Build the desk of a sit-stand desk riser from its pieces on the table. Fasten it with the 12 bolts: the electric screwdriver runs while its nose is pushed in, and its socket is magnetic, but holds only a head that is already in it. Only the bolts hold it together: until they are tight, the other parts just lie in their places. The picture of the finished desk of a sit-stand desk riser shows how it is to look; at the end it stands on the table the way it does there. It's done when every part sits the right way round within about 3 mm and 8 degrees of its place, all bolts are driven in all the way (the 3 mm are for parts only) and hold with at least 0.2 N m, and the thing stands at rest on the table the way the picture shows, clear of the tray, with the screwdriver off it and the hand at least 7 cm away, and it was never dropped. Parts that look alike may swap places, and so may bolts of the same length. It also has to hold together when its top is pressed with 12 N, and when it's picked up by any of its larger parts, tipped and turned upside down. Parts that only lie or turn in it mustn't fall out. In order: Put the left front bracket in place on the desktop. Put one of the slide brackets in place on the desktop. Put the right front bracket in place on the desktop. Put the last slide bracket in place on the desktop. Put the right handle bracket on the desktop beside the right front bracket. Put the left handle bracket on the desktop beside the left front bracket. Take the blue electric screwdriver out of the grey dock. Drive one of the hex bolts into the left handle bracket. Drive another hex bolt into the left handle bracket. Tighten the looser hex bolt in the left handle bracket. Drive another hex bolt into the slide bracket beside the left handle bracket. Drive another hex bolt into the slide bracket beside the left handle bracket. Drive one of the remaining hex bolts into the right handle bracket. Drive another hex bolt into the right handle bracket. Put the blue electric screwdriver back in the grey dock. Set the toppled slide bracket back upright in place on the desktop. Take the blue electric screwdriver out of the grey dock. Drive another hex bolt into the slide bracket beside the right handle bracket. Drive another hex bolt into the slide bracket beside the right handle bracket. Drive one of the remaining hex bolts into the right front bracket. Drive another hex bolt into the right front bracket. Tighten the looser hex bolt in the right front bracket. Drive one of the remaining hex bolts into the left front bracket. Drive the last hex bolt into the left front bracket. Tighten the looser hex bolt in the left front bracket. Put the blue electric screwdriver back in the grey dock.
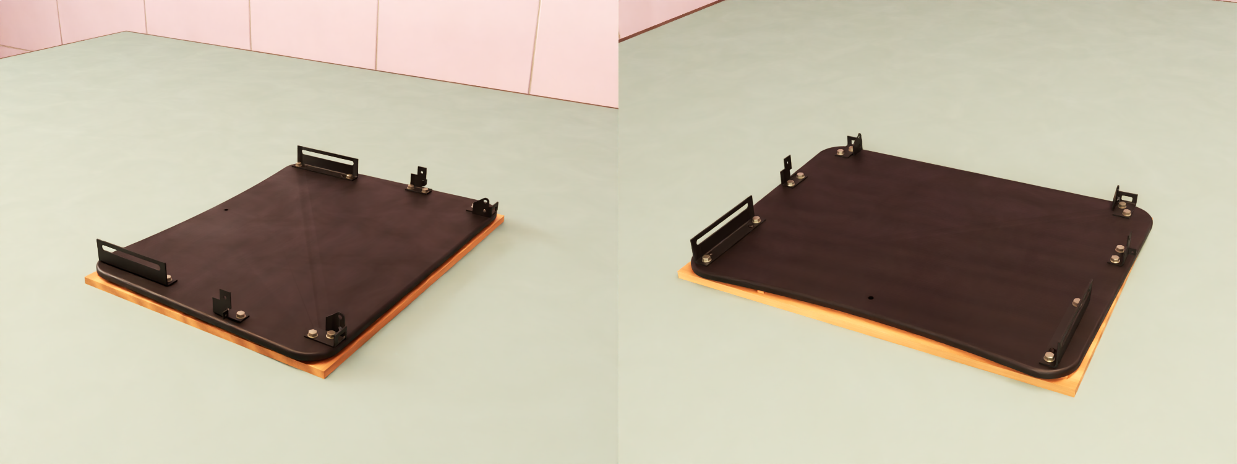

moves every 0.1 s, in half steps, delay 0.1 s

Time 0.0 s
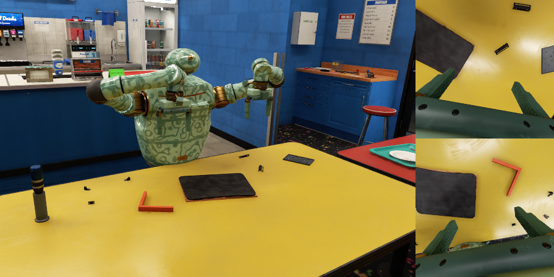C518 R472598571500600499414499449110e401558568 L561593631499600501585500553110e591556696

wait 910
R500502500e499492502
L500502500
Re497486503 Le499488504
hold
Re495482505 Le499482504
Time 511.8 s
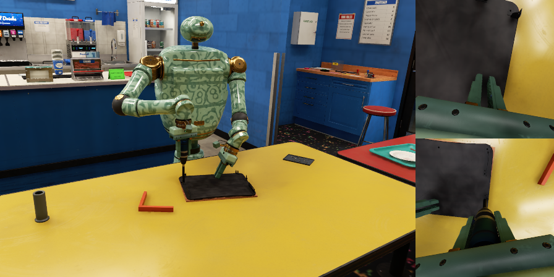C518 R480630593502600498414500449036e410581618 L517660610457590490478500597011e547612688

hold
hold
hold
hold
hold
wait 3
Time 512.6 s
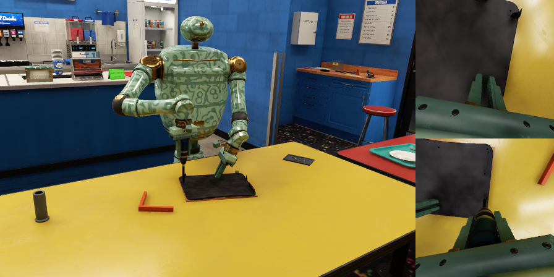C518 R480630593502600498414500448036e410581618 L517660610457590490478500597011e547612688

hold
hold
hold
hold
hold
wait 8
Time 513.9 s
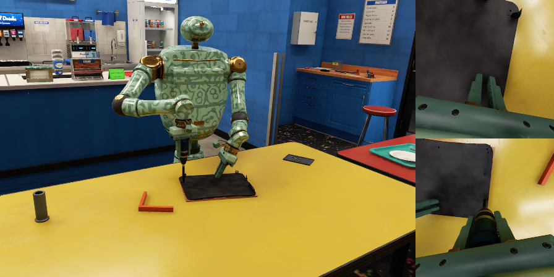C518 R480630593502600498414500448036e410581618 L517660610457590490478500597011e547612688

hold
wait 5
R501494502
R501480502
R504452501
R506422500
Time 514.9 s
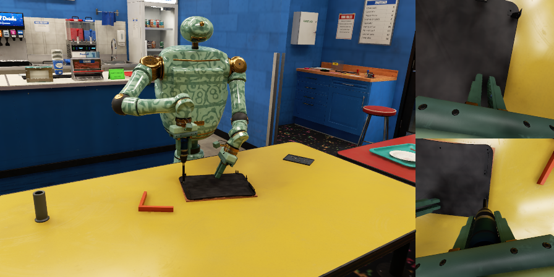C518 R481628594502600498414501449036e410580618 L517660610457590490478500597011e547612688

R506438500
R502474499
L501498502
L502488501
L513472509499502498500
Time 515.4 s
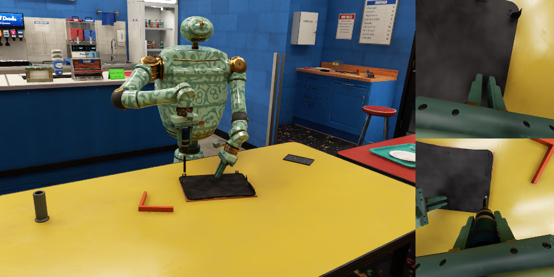C518 R481618593502600498414501448036e411573615 L517660610457590490478500598011e547613688

R501496502 L527462517498502494500
L549468535497504488500
L572480551496508485500
L586488560497510482500
L589492561497510482500
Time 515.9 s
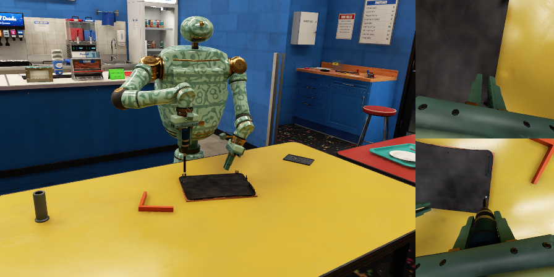C518 R482618593502600498414501448036e411573615 L530652618466593489482505598011e553616695

L589496561497510482500
L589498561499510480503
L591498562499510480500
L594498564499510482494e550498561
L592500564499512482500
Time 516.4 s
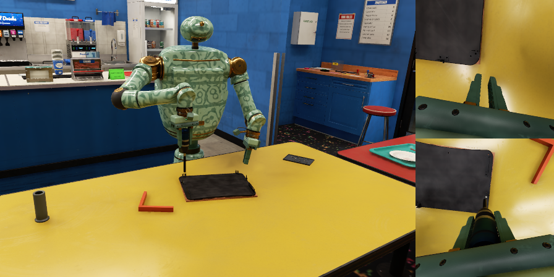C518 R482618593502600498414501448036e411573615 L554651635482598488493511599014e568618710

L592500564501512479500
L590500565501510479500
L588502565501510481500e537488567
L587502563501510481500
L589500561501510479500
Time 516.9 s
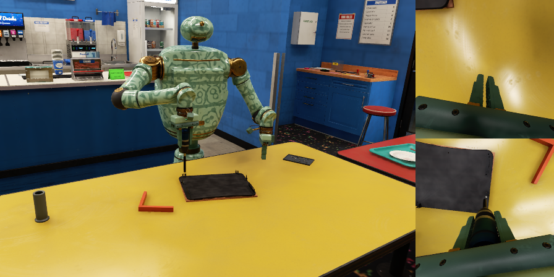C518 R482618594502600498414501448036e411573615 L579651653499599489505511599007e580615728

L591502561501510479500
L589504561501510481500
L587506562501510481500e521474563
L587508562503510481500
L587514562503510481500
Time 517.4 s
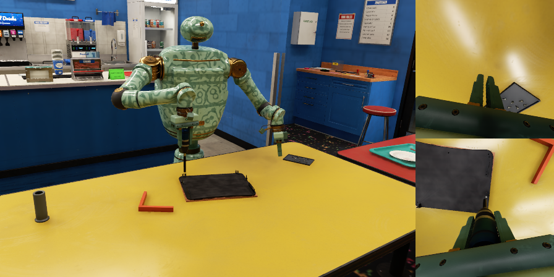C518 R482618594502600498414501448036e411573615 L603653669516598489517509598007e588608747

L587520562503510481500
L584522558503508481500
L579518553503508481500
L561512542502506485500
L539508529502504491500
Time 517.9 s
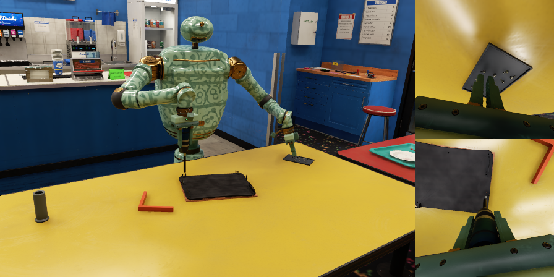C518 R482618594502600498414501448036e411573615 L626658685532594489526502596007e592600761

L518504514501502496500
L505502505
L501500502
hold
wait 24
L501502502
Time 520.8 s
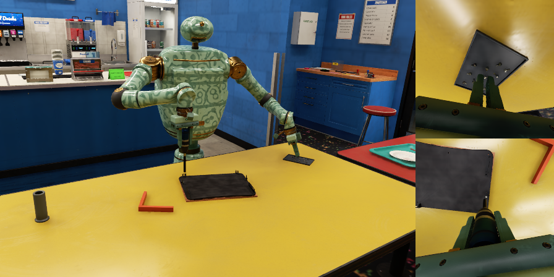C518 R482618594502600498414500448036e411573615 L629659687535593490528501596007e592598764

L501514502500498500500
L501522502500496500500
L501520502
L501512502
hold
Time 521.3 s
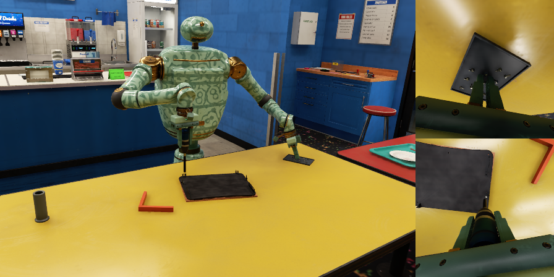C518 R482618594502600498414500448036e411573615 L630663688535593490526500597007e591599763

L500500500
hold
hold
hold
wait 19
L501500502500500500493
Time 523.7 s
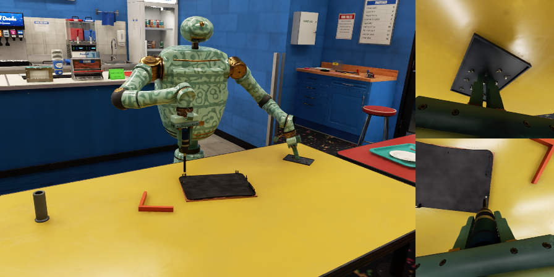C518 R482618594502600498414500448036e411573615 L630663688535593490526500597007e591600763

hold
hold
L500500500
hold
hold
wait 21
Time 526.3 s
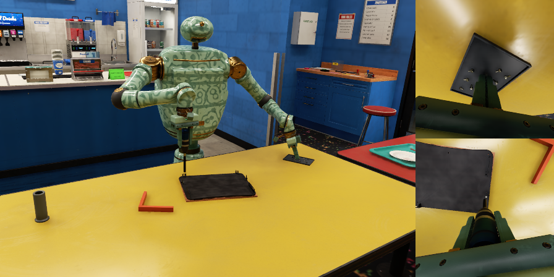C518 R482618594502600498414500448036e411573615 L630663688535593490526500597001e591600763

hold
hold
hold
hold
hold
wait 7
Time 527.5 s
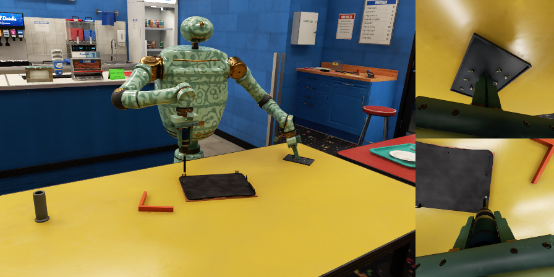C518 R482618594502600498414500448036e411573615 L630663688535593490526500597001e591600763

hold
hold
hold
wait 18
L498494501
L498484501
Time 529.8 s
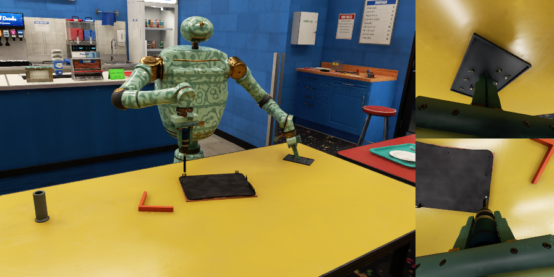C518 R482618594502600498414500448036e411573615 L630663688535593490526500597001e591600763

L496468499
L485458492499498502500
L464462474500498506500
L445470459501498510500
L431482450502496514500
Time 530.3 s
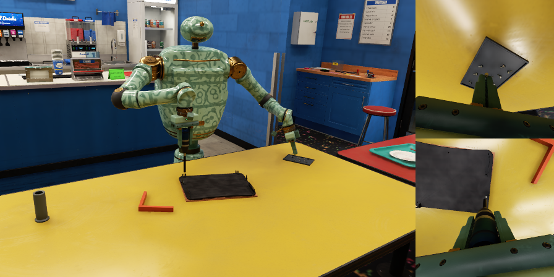C518 R482618594502600498414500448036e411573615 L624654684532594490525502597001e592598763

R501496502499500498500 L421490445502496516500
R502492506500500492500 L418494441503496518500
R503486512499500482500 L417494439501496518500
R505476519499500467500 L416494440500496516500
R506472523499502457500 L412496443500496516500
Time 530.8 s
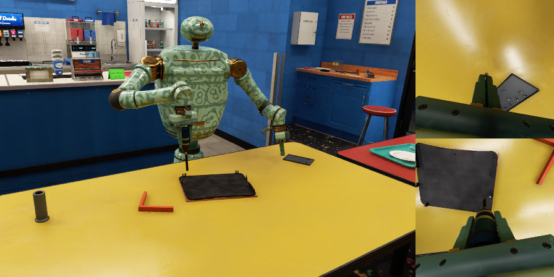C518 R482616595512599498415509448036e408575616 L603652668518598493520503598001e590607747

R509474527497502451500e434538547 L412498443502498516500
R511480526497500451500 L416498440502498516500
R514490521499500459500 L417498437501496518500e464522429
R514500515498500469500 L417500439501496518500
R512504507498500484500 L416500442502496516500
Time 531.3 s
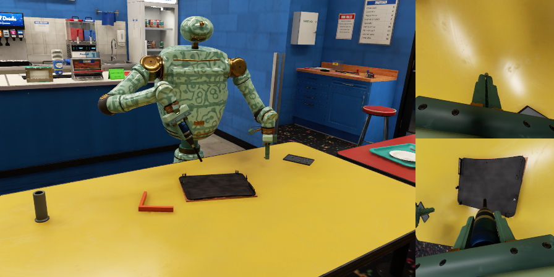C518 R486611601551586496425542449036e392583627 L579652651502600495516505599001e583614727

R507504504500500494500 L415496444502496516500
R505502503 L412496443502496516500e456508435
L412496441500496516500
L416496440500496516500
L420496441502496516500
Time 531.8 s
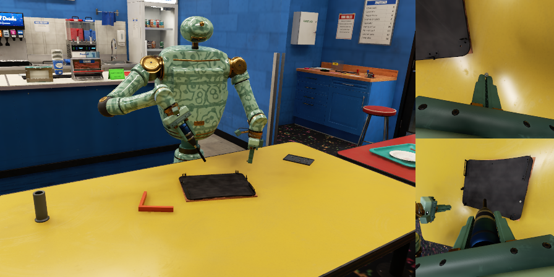C518 R487612602555583496427545449036e391586630 L555651634487599498512504599001e572616709

L418496441502496516500e447492440
L414496440502496516500
L412494441502496516500
L414490442500496516500
L416488442500496516500
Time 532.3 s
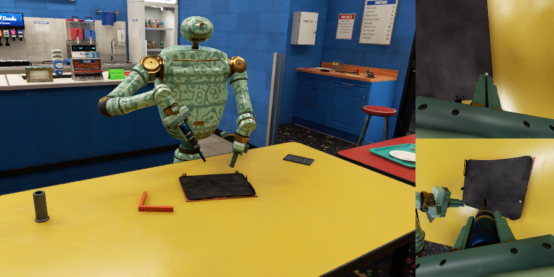C518 R487612602555584496427545449036e391586630 L532650618472596501508502600001e558612691

L420488443502496516500
L423488444502496516500
L435490451501496512500
L456492466500496508500
L474494480500496506500
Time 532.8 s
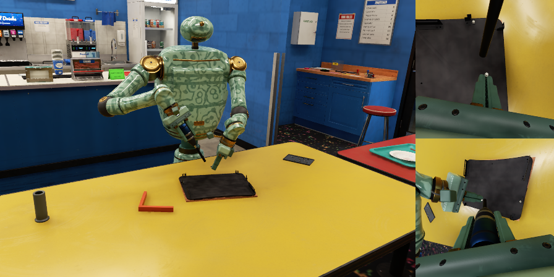C518 R487612602555584496427545449036e391586630 L512648603460592503505499600001e545602676

L489498490
hold
L501500502498500501500
hold
hold
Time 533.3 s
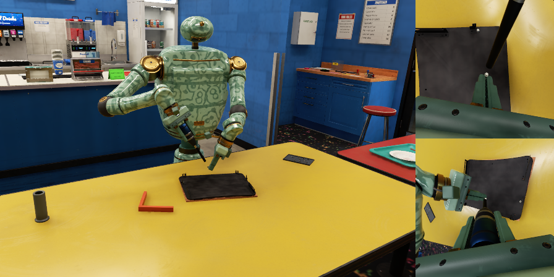C518 R487612602555583496427545449036e391586630 L509647601458591502504500600001e543600673

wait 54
R501498502498498501500
R503506503490484501500
R507516502480470501500
R509520502477464500500
R509520504477466500500
